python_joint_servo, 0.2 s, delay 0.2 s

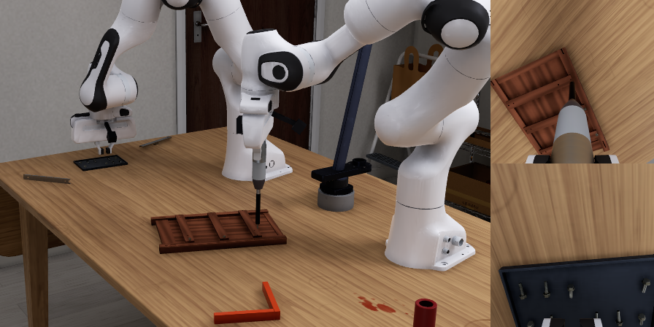R joints 4 27 -40 142 47 24 22, 387 -668 48, 0 1 -100, 99 -17 0, 11. L joints -81 36 123 154 -38 55 26, 337 102 237, -1 1 -100, 71 71 0, 32. Camera 1359 1529 774, -54 -78 -31, -83 56 2
right.servo_j([0.062, 0.470, -0.690, 2.483, 0.828, 0.416, 0.382])
right.gripper.move(0.011)
left.servo_j([-1.422, 0.633, 2.141, 2.688, -0.661, 0.959, 0.460])
left.gripper.move(0.032)

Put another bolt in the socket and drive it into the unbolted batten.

right.servo_j([0.058, 0.479, -0.685, 2.480, 0.834, 0.407, 0.378])
left.servo_j([-1.422, 0.635, 2.142, 2.687, -0.660, 0.962, 0.459])
left.gripper.move(0.000)
